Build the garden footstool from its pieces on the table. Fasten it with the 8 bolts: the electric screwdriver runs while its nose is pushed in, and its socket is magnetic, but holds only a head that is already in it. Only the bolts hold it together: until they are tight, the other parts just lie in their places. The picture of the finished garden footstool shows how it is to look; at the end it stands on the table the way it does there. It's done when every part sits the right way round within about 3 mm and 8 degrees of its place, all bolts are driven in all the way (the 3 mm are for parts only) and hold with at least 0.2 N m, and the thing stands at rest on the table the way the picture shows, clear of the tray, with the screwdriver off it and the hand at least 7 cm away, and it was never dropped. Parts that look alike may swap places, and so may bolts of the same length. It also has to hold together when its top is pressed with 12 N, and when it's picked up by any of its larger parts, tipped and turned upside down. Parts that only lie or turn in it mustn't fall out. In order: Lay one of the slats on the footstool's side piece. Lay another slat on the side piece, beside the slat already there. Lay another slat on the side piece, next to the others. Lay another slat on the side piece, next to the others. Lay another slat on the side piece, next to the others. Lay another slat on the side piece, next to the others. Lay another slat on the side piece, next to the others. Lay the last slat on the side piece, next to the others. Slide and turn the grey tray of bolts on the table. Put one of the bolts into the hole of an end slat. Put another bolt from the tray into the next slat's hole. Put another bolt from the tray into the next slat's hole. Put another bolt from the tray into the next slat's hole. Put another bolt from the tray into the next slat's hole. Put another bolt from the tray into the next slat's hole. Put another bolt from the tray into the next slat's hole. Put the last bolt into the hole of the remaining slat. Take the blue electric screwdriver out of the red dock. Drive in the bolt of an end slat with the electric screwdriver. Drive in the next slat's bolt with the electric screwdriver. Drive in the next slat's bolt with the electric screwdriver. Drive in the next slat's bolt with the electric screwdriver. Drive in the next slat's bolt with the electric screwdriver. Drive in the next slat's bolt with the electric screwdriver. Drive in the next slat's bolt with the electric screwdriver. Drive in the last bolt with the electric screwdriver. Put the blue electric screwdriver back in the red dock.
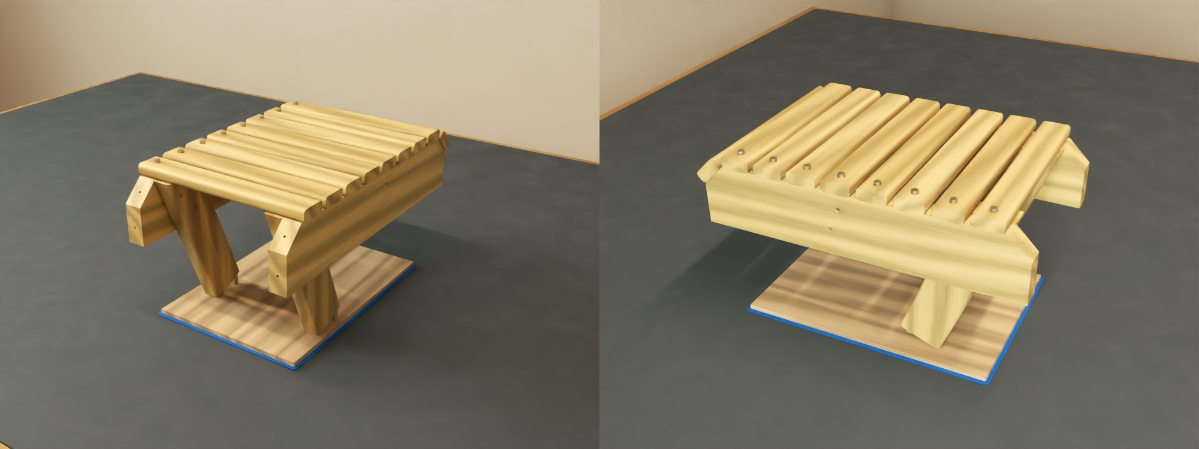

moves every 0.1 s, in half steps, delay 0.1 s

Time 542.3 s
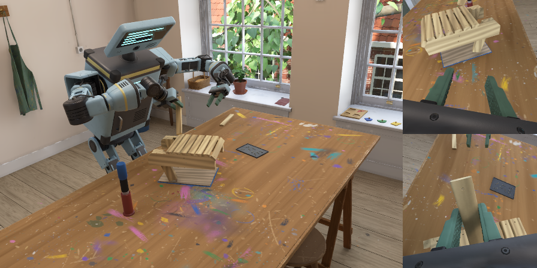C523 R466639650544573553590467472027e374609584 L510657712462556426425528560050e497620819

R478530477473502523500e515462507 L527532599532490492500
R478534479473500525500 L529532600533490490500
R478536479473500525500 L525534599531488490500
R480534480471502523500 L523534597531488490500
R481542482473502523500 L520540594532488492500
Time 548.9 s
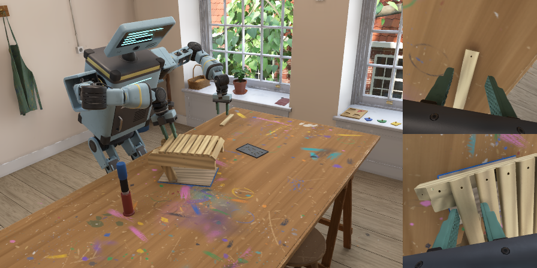C523 R457671639525597494594475477034e390600590 L524695777500600500409500541050e483606831

R502500498500500500504
R502500500
R502502500
R502502498500502500497
R502500498
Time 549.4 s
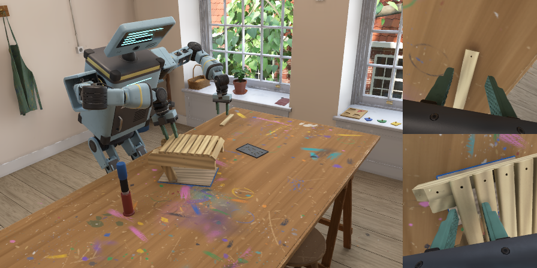C523 R458671639524597494594475476035e390600590 L524695777500600500409500541050e483606831

hold
R500500500
R496500501
R494498501
R496494501
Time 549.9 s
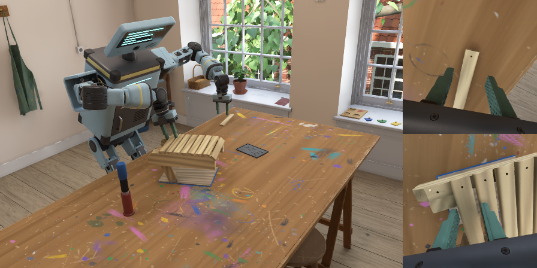C523 R457671639524597493594475476035e390600590 L524695777500600500409500541050e483606831

R498492502e498488502
Le498504502
Re500498500
hold
hold
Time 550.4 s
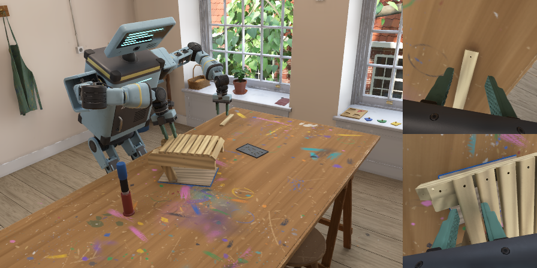C523 R457670639525597493594474476035e390599590 L524695777500600500409500541050e482606831

L498504502
hold
hold
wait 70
L502502502
L503508505
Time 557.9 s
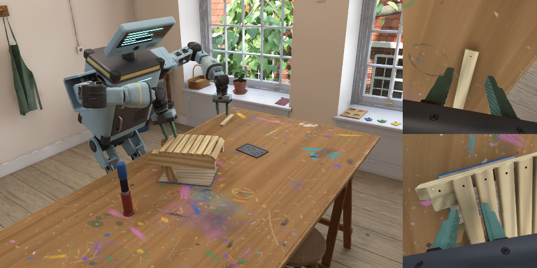C523 R457670639524597493594475476035e390599590 L524696777500600500409500541050e482606831

L504518509500500500503
L507528514
L509534516500500500495
L511540518
L509542516500500500496
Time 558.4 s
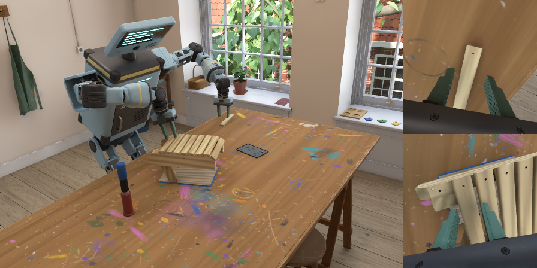C523 R457670639524597493594475476035e390599590 L526705781499600500409499541044e484608830

L506538511
L503534507
L502528502
L500518500
L500510500
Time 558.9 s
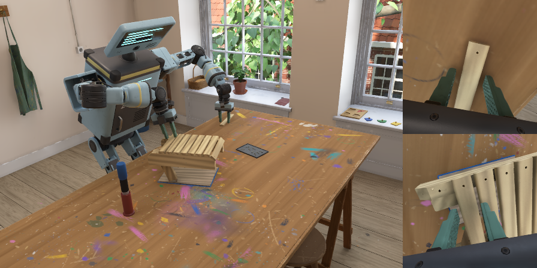C523 R457670639524597493594475476035e390599590 L527712783499600500409499541044e486612829

L500504500500500498503
hold
L498500502500500500496
hold
L500500500500500500460
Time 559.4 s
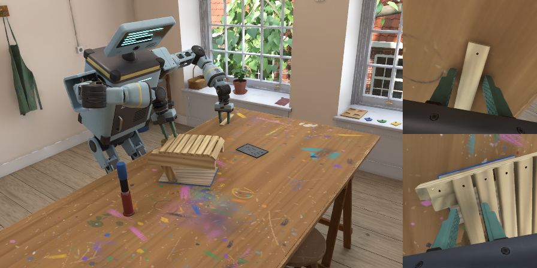C523 R457670639524597493594475476035e390599590 L527713783500600500409500541035e486612829

L500500500500500500460
L500500500500500500472
L500500500
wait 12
R500496500 L500496500
R498490500 L500490500
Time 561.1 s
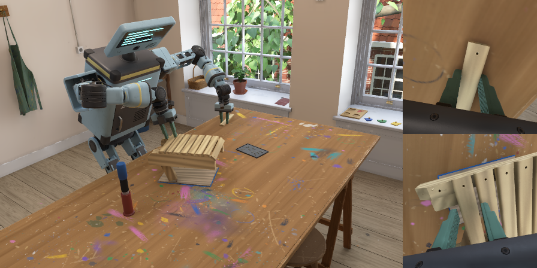C523 R457670639524597493594475476035e390599590 L527713783500600500409500541027e486611829

R496478497 L500482500500502502500
R493464493 L498474500498506502500
R485450483501498504500 L499466496496512501500
R475440471502500509500 L496460489493516505500
R462444456502500509500 L491462484493524507500
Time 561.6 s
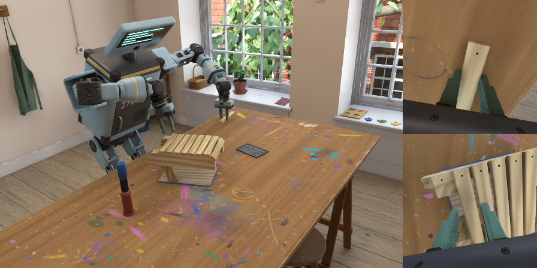C523 R452657634521598495595478476035e383594589 L526704781497600496414499550027e484608830

R449454441502500511500e426484483 L486464479491530506500
R439466429502500511500 L480464467489532506500
R432476421502500509500 L476462458489532506500
R433484419502500509500e407510485 L473460452489534506500
R431494417502500509500 L470464447491534506500e504508499
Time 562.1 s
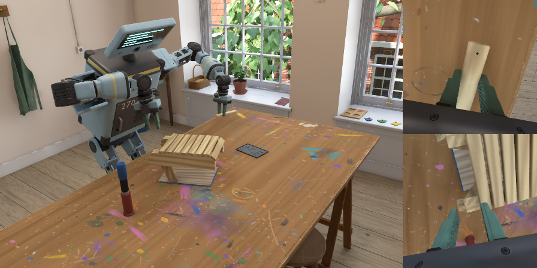C523 R435649614513599497596487476035e360594584 L520693770489599488434502575027e482606831

R435496419500500508500e415520497 L467466442491532504500
R430500421500500508500 L462466437489534504500
R432494421501500506500 L460460433489534502500
R434500421502502509500e433518507 L459464429491534502500
R433498419500502508500 L458466424491534502500
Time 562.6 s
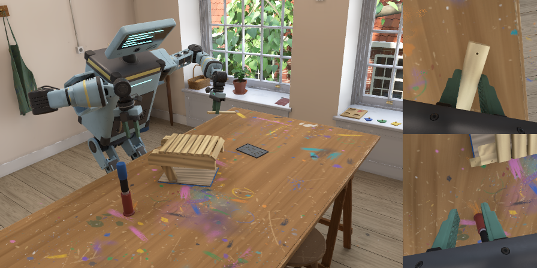C523 R416648592506600499597494475035e338601585 L509683752482597484461508592027e486611829

R433494419500500508500 L458468424490534500500
R435494428500500508500 L454470423490534500500
R443490440501500506500 L453464419492534500500
R458492455501500506500 L452466415492534500500e553548439
R476496469 L454468413492534498500
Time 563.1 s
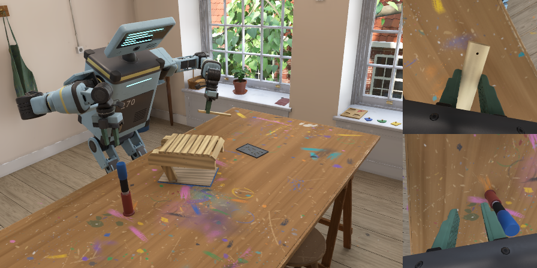C523 R401647576501600501597499475035e326605588 L497675732477596483490515598027e498622817

R487498483 L454468415493536496500
L451470417492536498500
L451470417492534498500e546532401
L453474417493534496500
L453476417493534494500
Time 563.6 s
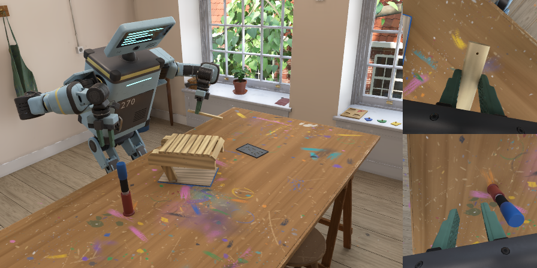C523 R400647574500600500597500475035e325605588 L484667708474595484524522595027e512633791

L450480416493534494500
R500500498 L449480418493534494500
L449480420493534494500
R500500500 L452480423493534494500
L456482426495534495500
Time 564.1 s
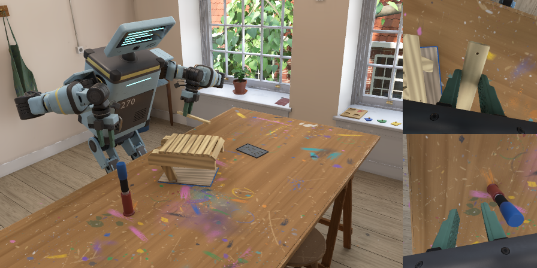C523 R400647574500600500597500475035e325605588 L471661686475596487554525580027e515636758

L459486429495534493500e492484400
L462486427493534493500
L463488429495534493500
L465490432495534493500
L466494436496534491500
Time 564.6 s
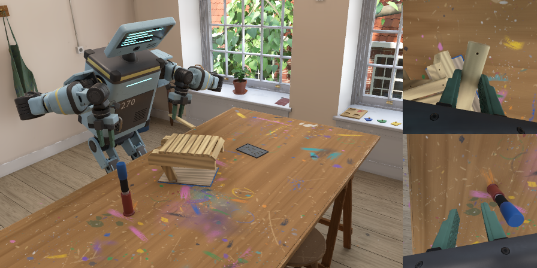C523 R400647574500600500597500475035e325606588 L459657664478597492581523554027e510632732

L467498442496534491500e471474433
L468498445496534491500e475458440
L473500450498534491500
L477502454498534489500
L478502457498534489500
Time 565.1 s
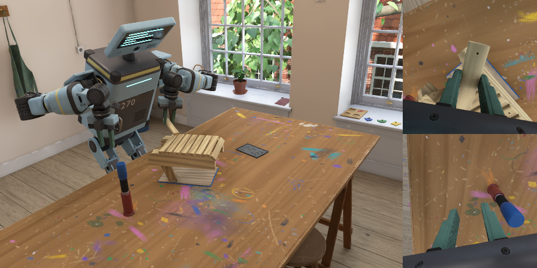C523 R400647574500600500597500475035e325606588 L451657650485599496596515524027e502624715

L479508463498534489500
L484510468498532489500
L489512475498532487500
L492516480500534488500
L493520486500530490500
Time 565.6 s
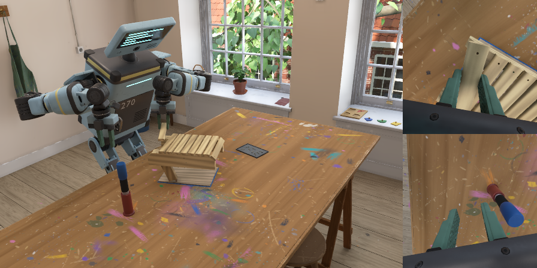C523 R400647574500600500597500475035e325606588 L447661643494600499600506495027e494621705

L495524493500526490500
L498528498502520492500
L500528498501512496500
L500524500500506498500
L500516500
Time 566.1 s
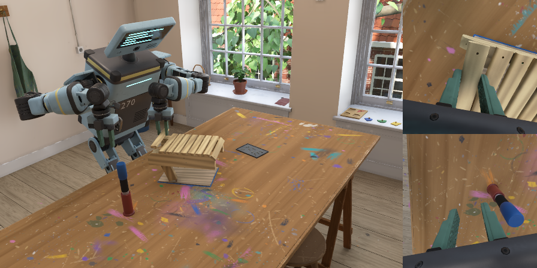C523 R400647574500600500597500475035e325606588 L447668642500600501598500478027e492623703

L500508500
hold
L500500500
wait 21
L500504500
L500508498
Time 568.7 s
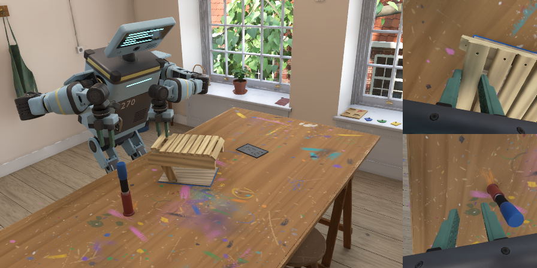C523 R400647574500600500597500475035e325606588 L447669642500600501598500479027e492624703

L500510498498500500500
L500512498
L502510498
L502508500
L500506500
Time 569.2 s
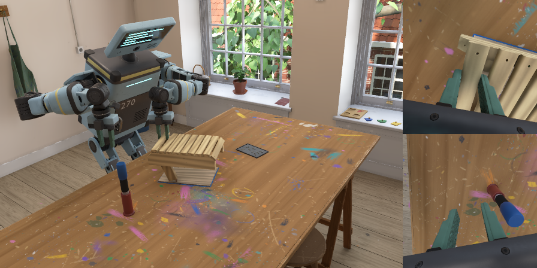C523 R400647574500600500597500475035e325606588 L447672641500600500598500479027e492625703

L498504500500500500515
L498502500500500500504
hold
hold
L502500498500500498500
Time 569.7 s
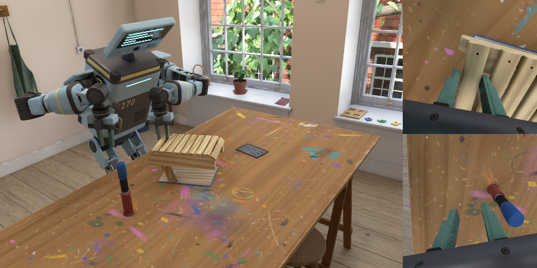C523 R400647574500600500597500475035e325606588 L447672641500600500598500479031e492626703

L500498500499502494500
L498496500496502487500
L500496500494502478500
L500496502493504472500
L500494500495504474500e485464485
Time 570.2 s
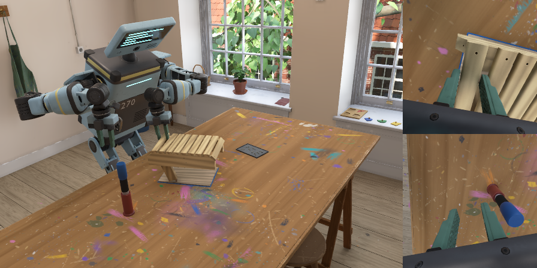C523 R400647574500600500597500475035e325606588 L447672641518598495595481476031e490622701

L502496498496504481503e486456487
L504498499498502489500
L506498499
L509498498
L509498498
